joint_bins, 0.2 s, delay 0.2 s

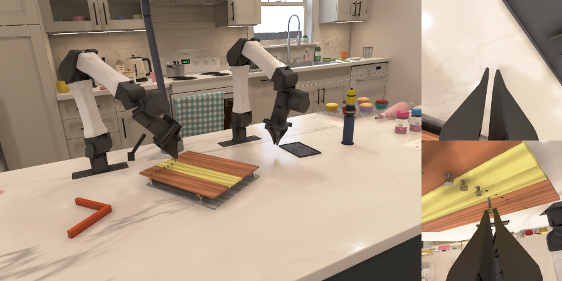R joints 37 -10 132 30 56 -46, 257 -65 69, -2 69 -73, -100 -3 0, 6. L joints -12 0 123 64 77 -71, 270 347 42, -6 -25 -97, 84 51 -19, 8. Camera 1169 -317 412, -88 38 -30, 41 91 -7

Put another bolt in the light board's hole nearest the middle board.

128 128 128 128 128 128 15 123 121 132 124 141 88 26
